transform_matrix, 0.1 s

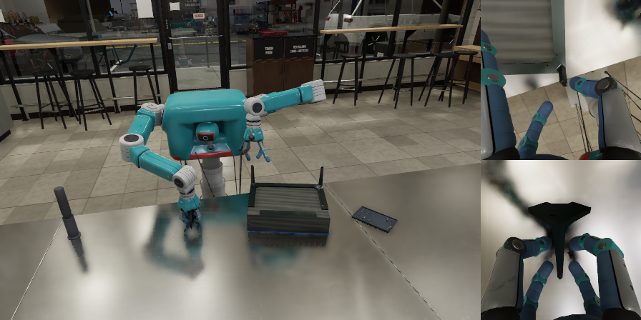R 516 -111 25, -20 1 -98, 72 68 -14, 34, tips 0 -24 123, 23 0 123, 0 23 123, -23 0 123. L 397 170 212, 14 -5 -99, 48 -87 11, 34, tips 0 23 123, 93 0 111, 0 -23 123, -95 0 109. Base. Camera 1565 -39 793, -89 12 -45, 14 99 -3
right matrix: -0.668 0.717 -0.199 0.516 0.730 0.683 0.009 -0.111 0.143 -0.139 -0.980 0.025; gripper: 0.034; thumb: 0.000 -0.024 0.123; index: 0.023 0.000 0.123; middle: 0.000 0.023 0.123; ring: -0.023 0.000 0.123
left matrix: 0.867 0.479 0.139 0.397 0.489 -0.871 -0.047 0.170 0.099 0.109 -0.989 0.212; gripper: 0.034; thumb: 0.000 0.023 0.123; index: 0.093 0.000 0.111; middle: 0.000 -0.023 0.123; ring: -0.095 0.000 0.109
base: 0.000 0.000 0.000

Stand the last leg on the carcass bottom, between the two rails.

right matrix: -0.668 0.717 -0.199 0.516 0.730 0.683 0.009 -0.111 0.143 -0.139 -0.980 0.026; gripper: 0.024; thumb: 0.000 -0.018 0.121; index: 0.017 0.000 0.121; middle: 0.000 0.017 0.121; ring: -0.017 0.000 0.121
left index: 0.096 0.000 0.108; ring: -0.097 0.000 0.109
